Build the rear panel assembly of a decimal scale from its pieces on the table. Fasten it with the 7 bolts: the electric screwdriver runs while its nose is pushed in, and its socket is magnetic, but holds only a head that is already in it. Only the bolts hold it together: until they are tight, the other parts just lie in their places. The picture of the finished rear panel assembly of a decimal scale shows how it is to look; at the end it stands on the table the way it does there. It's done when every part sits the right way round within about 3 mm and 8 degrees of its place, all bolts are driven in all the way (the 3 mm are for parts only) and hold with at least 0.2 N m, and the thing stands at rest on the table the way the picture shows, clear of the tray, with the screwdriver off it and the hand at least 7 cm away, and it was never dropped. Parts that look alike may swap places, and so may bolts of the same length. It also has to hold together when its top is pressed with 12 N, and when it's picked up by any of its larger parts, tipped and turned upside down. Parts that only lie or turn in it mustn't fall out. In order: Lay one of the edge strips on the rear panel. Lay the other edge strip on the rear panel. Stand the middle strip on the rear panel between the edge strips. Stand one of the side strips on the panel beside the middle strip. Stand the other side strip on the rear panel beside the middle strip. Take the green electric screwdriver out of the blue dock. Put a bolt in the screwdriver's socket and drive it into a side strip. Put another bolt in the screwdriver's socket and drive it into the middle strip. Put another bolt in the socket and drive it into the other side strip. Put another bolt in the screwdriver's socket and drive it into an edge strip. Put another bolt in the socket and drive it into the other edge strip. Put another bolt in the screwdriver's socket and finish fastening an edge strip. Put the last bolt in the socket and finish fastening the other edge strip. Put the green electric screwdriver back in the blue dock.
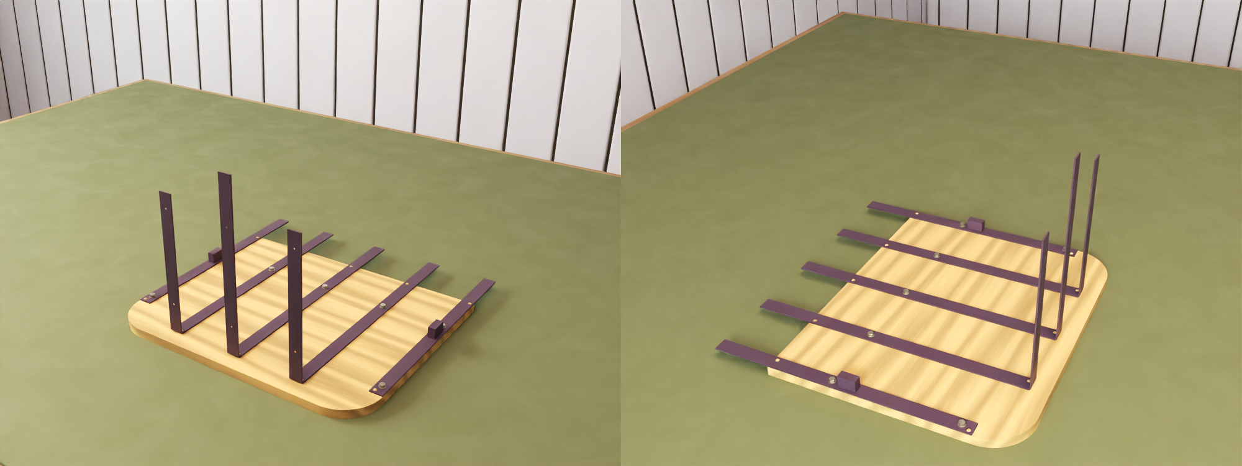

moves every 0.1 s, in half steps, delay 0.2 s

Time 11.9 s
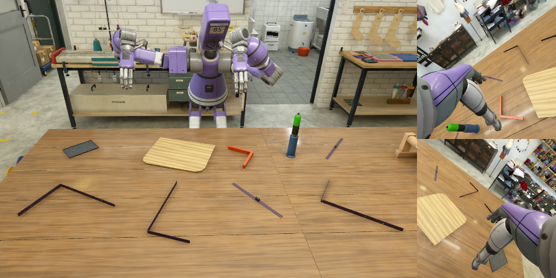C530 R411617585500600500506500400096t515488623i521606624m504606625r487607622e380601670 L534611562500600500494500600096t515512623i521394624m504394625r487393622e582612612

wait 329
R500494500 L500492500
R500480500e501476504 L499478501
R500464503e501456510 L500462503
R500452503e503440511 L501452501
R500444500e503430511 L501446501
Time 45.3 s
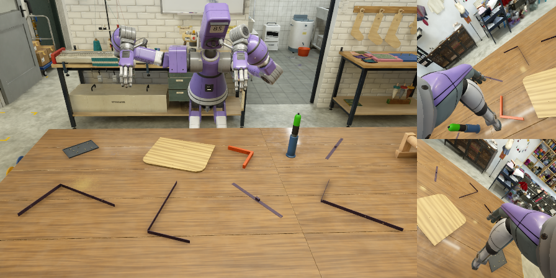C530 R411614585500600500506500400096t515488623i521606624m504606625r487607622e380599670 L534607562500600500494500600096t515512623i521394624m504394625r487393622e582610612

R500436500e503422511 L500438500497500500500
R500434500497500500500e503420511 L500434500
R500438500e500422511 L500438500500500500500
R500444500500500500500e498428507 L500444500
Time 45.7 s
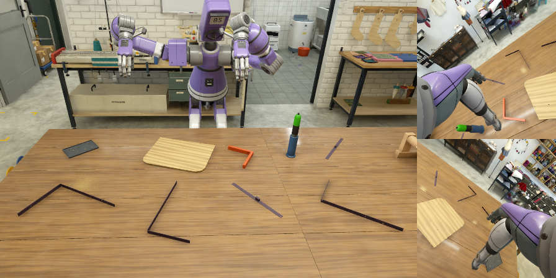C530 R411601586500600500506500400096t515488623i521606624m504606625r487607622e382584672 L534594562500600499494501600096t515512623i521394624m504394625r487393622e581599614

R500456500e496438504 L499456499
R500470497e493452504 L500472497e486480503
Re492470500
L500502497503500500500e492504500
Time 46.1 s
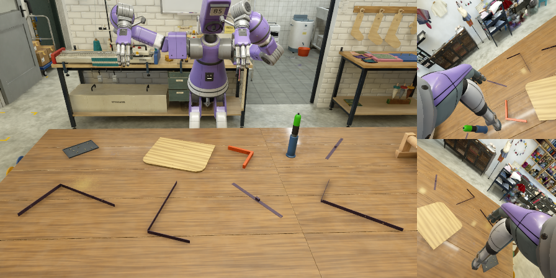C530 R411590586500600499506499400096t515488623i521606624m504606625r487607622e383570675 L534583562501600500494501600096t515512623i521394624m504394625r487393622e580587616

hold
R500502500
R500498500500500500500
hold
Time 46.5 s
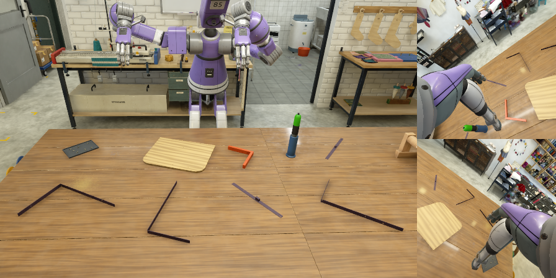C530 R411590585500600499506499400096t515488623i521606624m504606625r487607622e382566675 L534584561500600501494499600096t515512623i521394624m504394625r487393622e578587615

hold
R500498500
hold
B504503500
B510508500
B518514500
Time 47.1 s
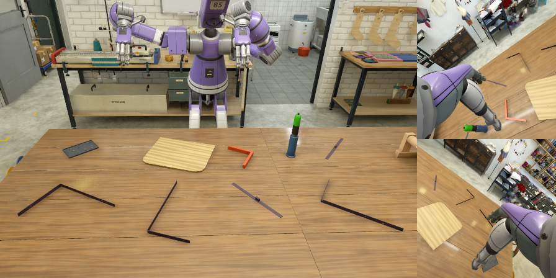C530 R411589585500600499506499400096t515488623i521606624m504606625r487607622e382566675 L534583562501600501494499600096t515512623i521394624m504394625r487393622e578587615

B525519500
B531524500
B535527500
B541531500
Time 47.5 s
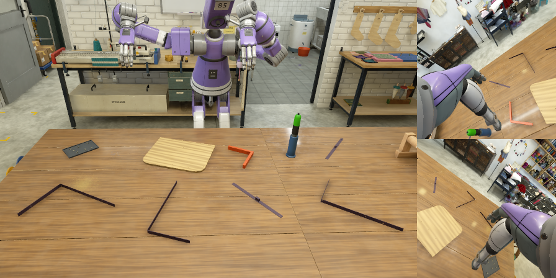C530 R418589577500600499506499400096t515488623i521606624m504606625r487607622e388566668 L541583554501600501494499600096t515512623i521394624m504394625r487393622e584587609

B544533500
B546535500
B548537500
B549538500
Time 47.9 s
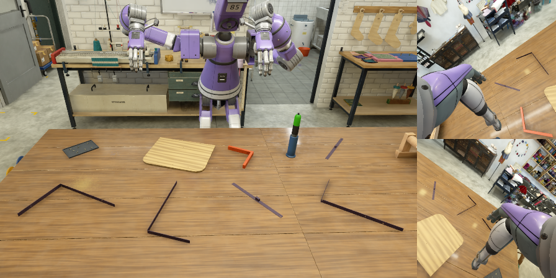C530 R432589560500600499506499400096t515488623i521606624m504606625r487607622e402566652 L555583537501600501494499600096t515512623i521394624m504394625r487393622e598587593

B548537500
B546535500
B544533500
B540531500
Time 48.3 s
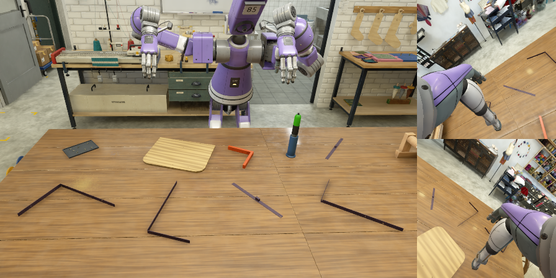C530 R450589540500600500506500400096t515488623i521606624m504606625r487607622e419566633 L573583517500600501494499600096t515512623i521394624m504394625r487393622e615587573

B536528500
B530523500
B524518500
B517513500
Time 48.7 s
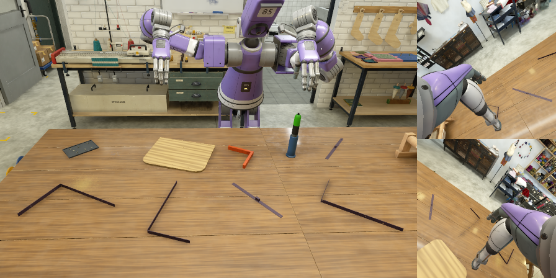C530 R464589524500600500506500400096t515488623i521606624m504606625r487607622e433566616 L586583501500600501494499600096t515512623i521394624m504394625r487393622e629587557

B510508500
hold
hold
hold
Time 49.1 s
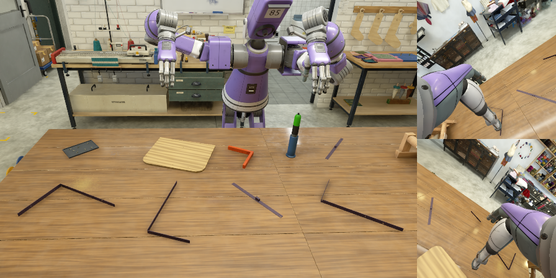C530 R469589518500600500506500400096t515488623i521606624m504606625r487607622e440566608 L592583495500600501494499600096t515512623i521394624m504394625r487393622e636587549

hold
hold
hold
hold
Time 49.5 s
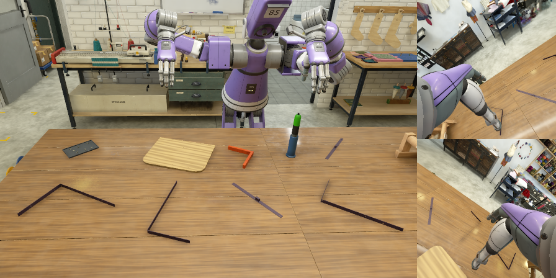C530 R468589519500600499506499400096t515488623i521606624m504606625r487607622e440566608 L591583495501600501494499600096t515512623i521394624m504394625r487393622e636587549

hold
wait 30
Ri499500500m500493500r500499500
Ri497500500m500467494r500480501
Ri495500500m501445473r501448487
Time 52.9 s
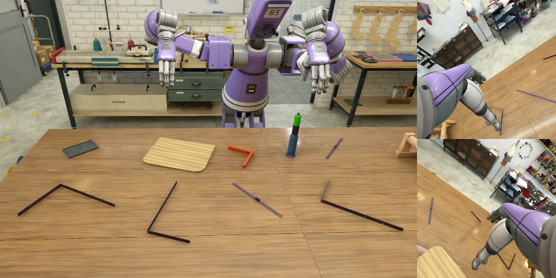C530 R468589519500600499506499400096t515488623i521606624m504606625r487607622e440566608 L591583495500600501494499600096t515512623i521394624m504394625r487393622e636587549

Rm502451457r502439457
Ri497500500m501475462r502461448
Rm501493480r502488463
Rm501498493r501498488
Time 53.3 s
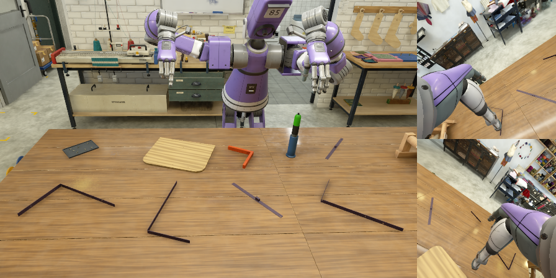C530 R468589519500600499506499400072t515488623i516604624m505547590r489544592e440566608 L591583495500600501494499600096t515512623i521394624m504394625r487393622e636587549

Rm500499495r500500495
Rm500500496
hold
hold
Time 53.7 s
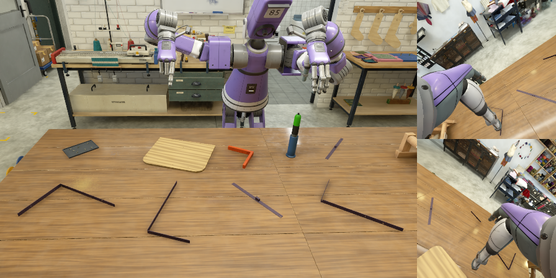C530 R468589519500600499506499400072t515488623i515605624m506543576r490540567e440566608 L591583495500600501494499600096t515512623i521394624m504394625r487393622e636587549

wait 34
Ri500496501
R506512497497498500500t500506501i500490501 L506502503
R516528493490494501500t500511501i500485501 L513508507500502503500e521504507
R527550485483488503500t500512501i500487500 L522514512500506503500e539508515
R539566479479484504500t500513500i500487500 L532518516499506504500e552508522
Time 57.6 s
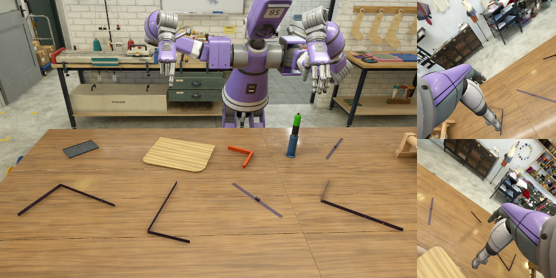C530 R469591518500600498507498400064t515492624i515597625m506544574r490540566e439567608 L592583496500600501494499600096t515512623i521394624m504394625r487393622e636587549

R546578475476482504500t500512500i500487500 L538520519500508506500e559510529
R553586471472478502500t500513500i500487500 L542524521501508507500e564512535
R556588468473476504500t500512500i500489500 L543528522501508507500e566512542
R556586468473478504500t500511500i500495500e502572490 L543530522500508506500e570508549
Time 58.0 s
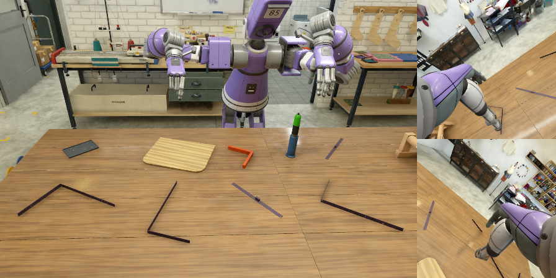C530 R478606513498598481519482404038t515508624i515579625m506544574r490540566e436582607 L599587499497600500500500600096t515512623i521394624m504394625r487393622e646589554

R556580468476476504500t500509500i500496500e510586482 L546530525498510507500
R559580466480474502500t500501500i500495500 L548538526500508506500
R563570456482474504500t501511497i502483496m500500498r500500498 L549536528500508506500
R564570454489474505500t502523494i503475492m500500497r500500497 L550546529500508506500
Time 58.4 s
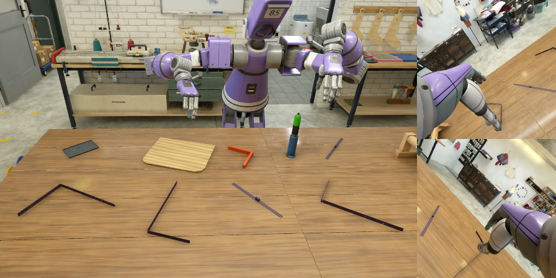C530 R490623505501593463537466414021t515521624i515571625m506543574r490540566e436601604 L608594504492600500506501600096t515512623i521394624m504394625r487393622e660591563

R570560449497472506500i503481493m500500497r500500497 L556548532499508504500
R575550442506472506500t499493503i498515504m500500502r500500502 L560554534499508501500
R575544442513478504500m500500502 L557554531500508500500
R577548445515484505500m500500502 L552550528500506497500
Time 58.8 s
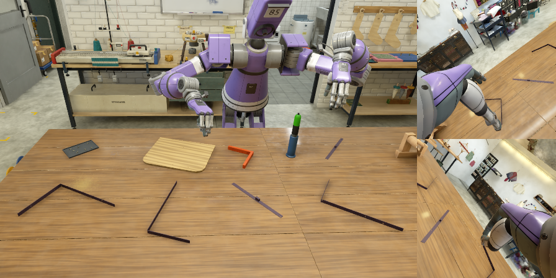C530 R504637495505591459554463425000t517538620i518550620m506544571r490540563e444620592 L619604511490599499512502599096t515512623i521394624m504394625r487393622e672599576

R576554452518488505500m500500501 L549542525500504497500
R573560455520492506500t500498500 L548538523500504497500
R571564456520496506500 L546534522500504494500
R573566455518498505500 L546534522502504493500
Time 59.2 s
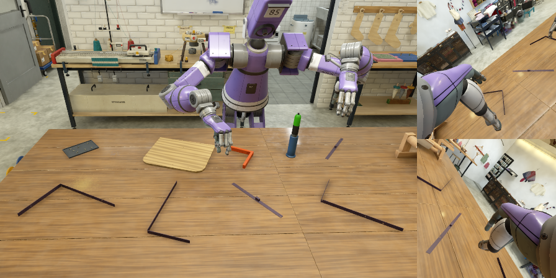C530 R521648484506596471565474428017t515524625i515569625m506543574r490540566e460629574 L631614517491600499516502599096t515512623i521394624m504394625r487393622e680602592

R571566456518498505500 L546532522502502493500
R570568457521500505500 L545530521500502494500
R564564460518502505500 L539526518500502494500
R559562463517502503500 L535524516500502494500
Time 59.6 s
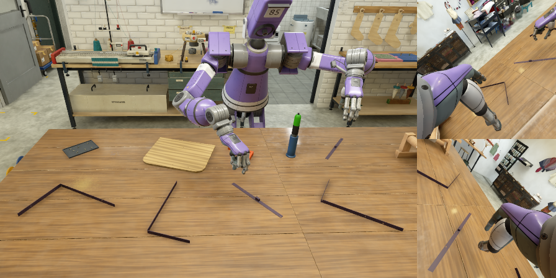C530 R536663475503599486567488427018t515524625i515570625m506543574r490540566e477632560 L641621522496600500519501598096t515512623i521394624m504394625r487393622e685600604

R547550471514502503500 L528518512500502494500
R533534479508502503500 L520512509
R519520488504502501500 L511508506500500497500
R504508496
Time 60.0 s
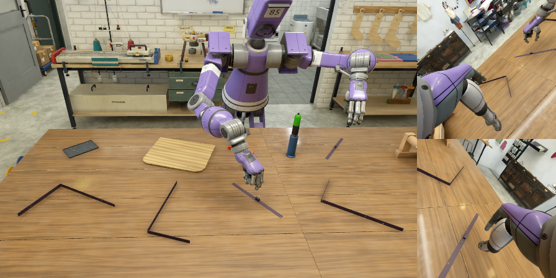C530 R548674468500600499567499426018t515524625i515570625m506543574r490540566e495631551 L648626524500600500520500598096t515512623i521394624m504394625r487393622e687596612

R499502499
hold
hold
hold
hold
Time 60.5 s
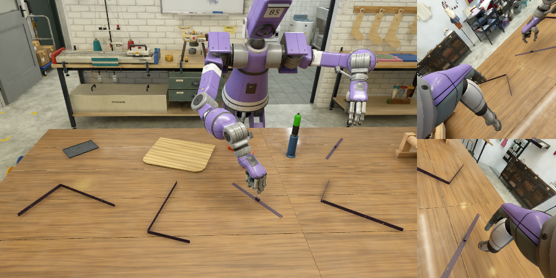C530 R549676467500600500567500425018t515524625i515570625m506543574r490540566e500630550 L649626525501600500520500598096t515512623i521394624m504394625r487393622e687595614

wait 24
R501502501
R506514506
R513528510
R520542514
R522548517
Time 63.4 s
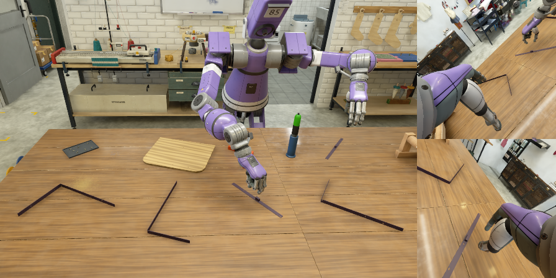C530 R550678468500600500566500425018t515524625i515570625m506543574r490540566e500630550 L649626525501600500520500598096t515512623i521394624m504394625r487393622e687595613

R518546516
R511538512500498500500
R506532506
R503528503
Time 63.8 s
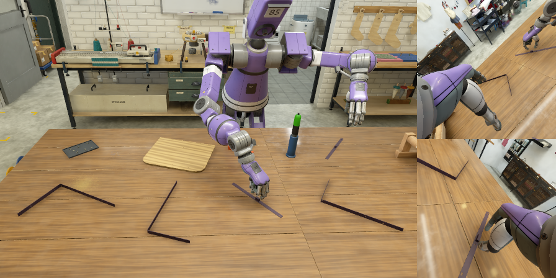C530 R554688471500600500566500425018t515524625i515570625m506543574r490540566e502635552 L649626525501600500520500598096t515512623i521394624m504394625r487393622e687595613

R500516500
R500506500
hold
Rt500504500i500498500
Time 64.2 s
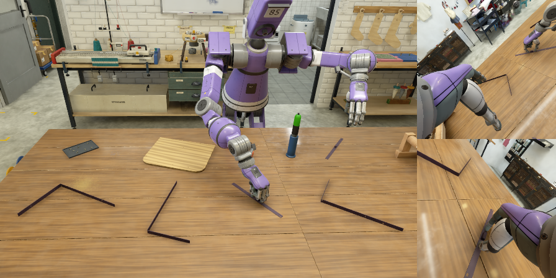C530 R555692472500600500567500426018t515524625i515570625m506543574r490540566e504636553 L649626525501600500520500598096t515512623i521394624m504394625r487393622e687595613

Rt500506500i500495500
Rt500506500
Rt500505500i500495500
Rt500505500i500495500
Rt500505500i500495500
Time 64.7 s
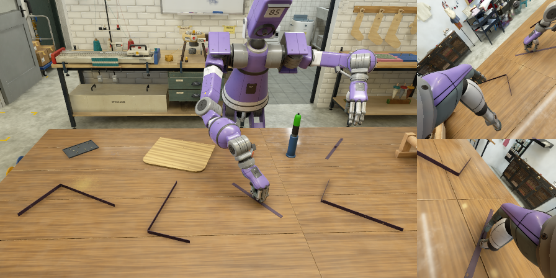C530 R555692472500600500567500426010t515530625i515565625m506543574r490540566e504636553 L649626525501600500520500598096t515512623i521394624m504394625r487393622e687595613

Rt500501500i501494500
Rt500504499i500496499
Rt500510497i501491497m500500498r500500498
Rt501516495i502487495m500500497r500500497
Rt501516495i502486495m500500497r500500497
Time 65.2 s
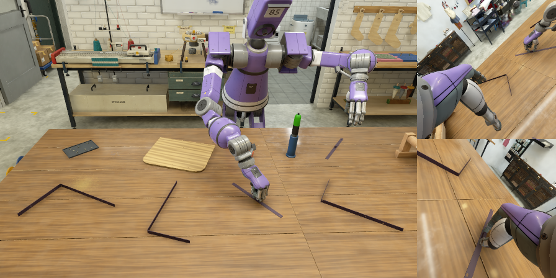C530 R555692471500600500567500426005t515532625i515561626m506543574r490540566e504636553 L649626525501600500520500598096t515512623i521394624m504394625r487393622e687595613

Rt501516495i502485495m500500497r500500497
Rm500500497r500500497
Rm500500497r500500497
Rm500500497r500501497
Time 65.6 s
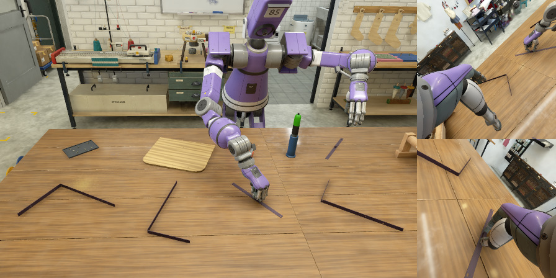C530 R555692472500600500567500426004t515533625i515561625m506544570r490540562e504636553 L649626525501600500520500598096t515512623i521394624m504394625r487393622e687595613

Rt502516495m500500497r500501497
Rm500500497r500501497
Rm500500497
Rm500500497r500501498
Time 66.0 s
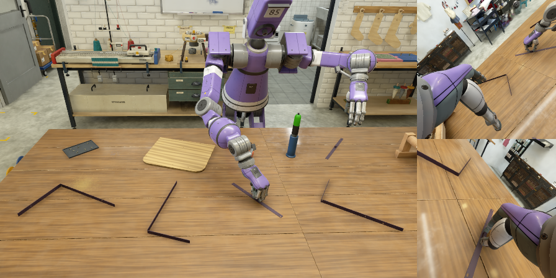C530 R555692472500600500567500426004t515533625i515560626m506544567r490541558e504636553 L649626525501600500520500598096t515512623i521394624m504394625r487393622e687595613

Rm500501498
R500486500r500501499
R499466501m500501499
R493444507500504500500
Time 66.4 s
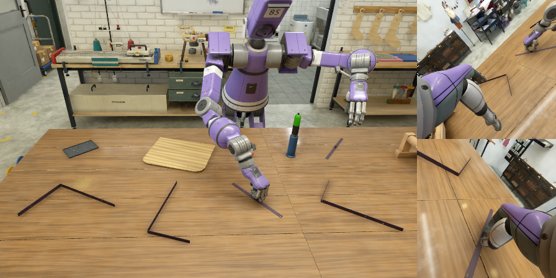C530 R555692472500600500567500426005t515533625i515561626m507545563r490542556e504636553 L649626525501600500520500598096t515512623i521394624m504394625r487393622e687595613

R486428520500510500500
R471432542500518500500
R456450564500524500500
R448470578501530499500e417520547
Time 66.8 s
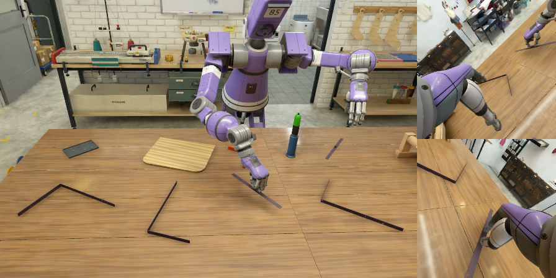C530 R553680474500600499563500423005t515533625i515561626m507545563r490543556e498636554 L649627525501600500520500598096t515512623i521394624m504394625r487393622e687595613

R443478582503534500500
R442482581503534500500
R442482581501534501500
R441482582501532501500
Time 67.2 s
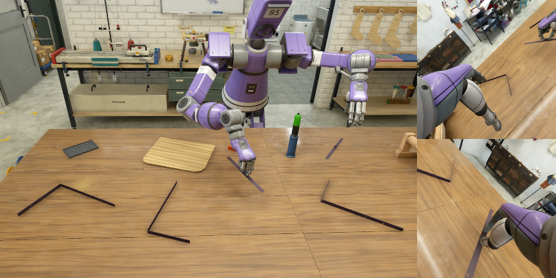C530 R542673491500600499544499410005t515533625i515561626m507545563r490543556e481640564 L649626525501600500520500598096t515512623i521394624m504394625r487393622e687595613

R441482582503532500500
R444484577503532500500
R451488567501528501500
R462490553501522501500
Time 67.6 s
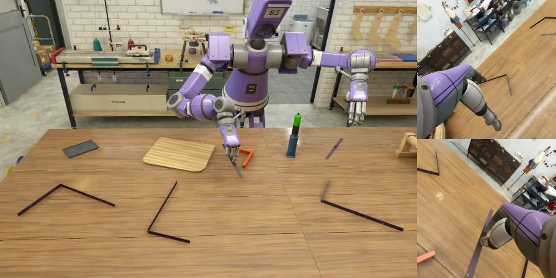C530 R529669508500600499521499402005t515533625i515561626m507545563r490543556e468642576 L649626525501600500520500598096t515512623i521394624m504394625r487393622e687595613

R474494539503516500500
R484498524503510500500
hold
hold
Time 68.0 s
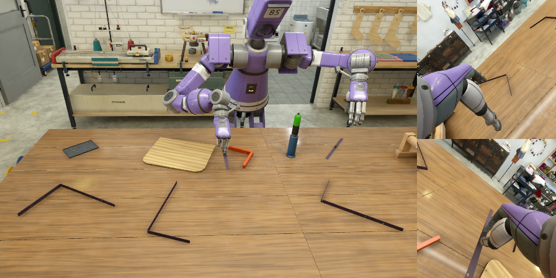C530 R522667518500600499507499400005t515533625i515561626m507545563r490543556e461641584 L649626525501600500520500598096t515512623i521394624m504394625r487393622e687595613

hold
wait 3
R500498500
B499499499
B498495497
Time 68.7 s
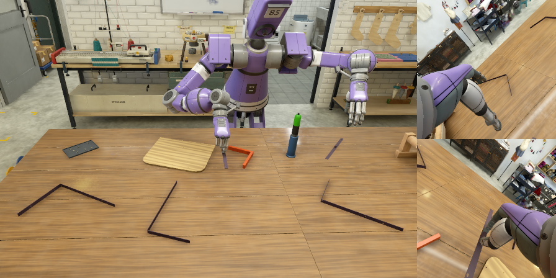C530 R522667519500600500506500400005t515533625i515561626m507545563r490543556e461641585 L649626525501600500520500598096t515512623i521394624m504394625r487393622e687595613

B496491494
B493486491
B491481488
B489477485
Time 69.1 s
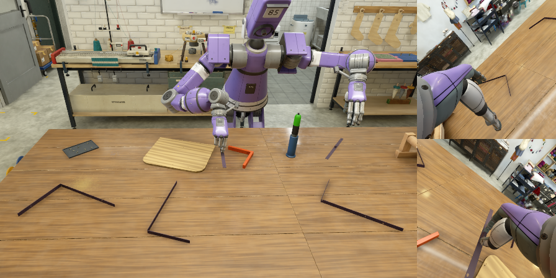C530 R519666520500600500505500400005t515533625i515561626m507545563r490543556e458641586 L646627525501600500521500598096t515512623i521394624m504394625r487393622e685595613

B487474482
B486471480
B484468479
B483467478
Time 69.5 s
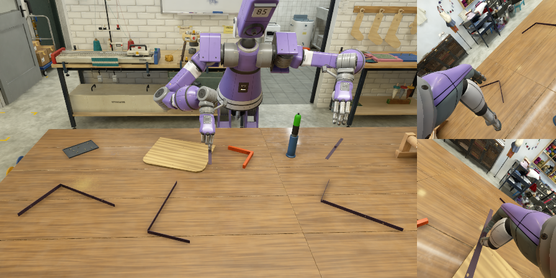C530 R504667526500600500501500400005t515533625i515561626m507545563r490543556e447641595 L631627525501600500525500597096t515512623i521394624m504394625r487393622e674595612

B482464476
B482463475
B482463474
B481463474
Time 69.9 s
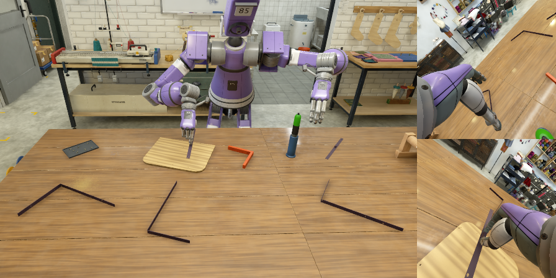C530 R482666536500600500494500400005t515533625i515561626m507545563r490543556e429641609 L609626527501600500532500595096t515512623i521394624m504394625r487393622e657596611

B482464476
L503500500 B482464476
B483466477
B484468478
